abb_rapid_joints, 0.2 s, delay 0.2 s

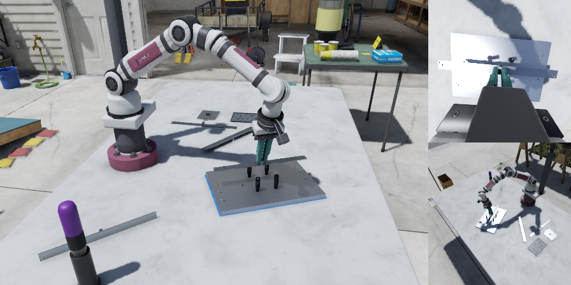R joints 17 52 72 -10 81 -160, 455 -83 850, -12 25 -96, 91 41 -1, 7. Camera 501 -946 1355, -19 87 -46, 98 20 -3
MoveAbsJ [16.6,51.8,71.5,-10.2,80.8,-159.6], vmax, fine, tool0;
g_MoveTo 7.0;

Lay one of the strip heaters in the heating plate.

MoveAbsJ [16.4,54.2,71.6,-8.9,77.7,-159.3], vmax, fine, tool0;
g_MoveTo 0.2;
